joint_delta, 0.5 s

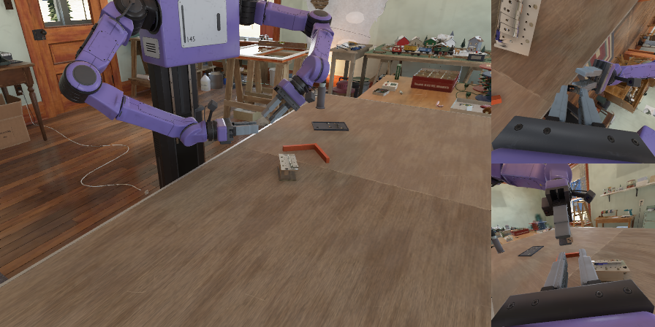R joints 39 53 83 110 -120 38 141, 403 -23 135, 54 84 1, 84 -54 5, 24. L joints 79 41 78 96 109 68 -13, 419 30 165, -36 -62 -70, -35 -60 72, 23. Torso joints 816. Base. Camera 1161 -746 524, -66 60 -45, 67 74 0

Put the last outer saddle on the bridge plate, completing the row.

R488576553619925334147500 L585415418453353517554477 B500500500
